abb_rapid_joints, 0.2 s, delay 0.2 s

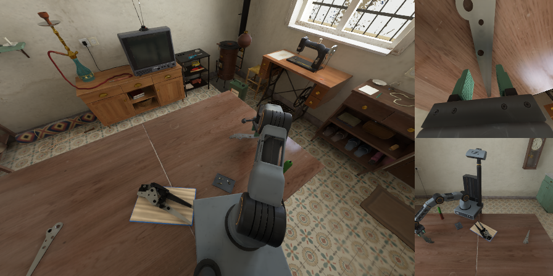R joints 26 67 60 0 54 69, 591 -261 53, -2 -1 -100, 100 -8 -2, 46. Torso joints 518. Base. Camera 15 156 779, 61 -8 -78, -13 -99 0
MoveAbsJ [26.2,66.9,59.5,0.0,53.6,69.1], vmax, fine, tool0;
g_MoveTo 46.1;
Set_torso [518.3];
Set_base [0.0,0.0,0.0];

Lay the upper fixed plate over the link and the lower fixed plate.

MoveAbsJ [25.5,68.8,56.6,0.1,54.7,73.9], vmax, fine, tool0;
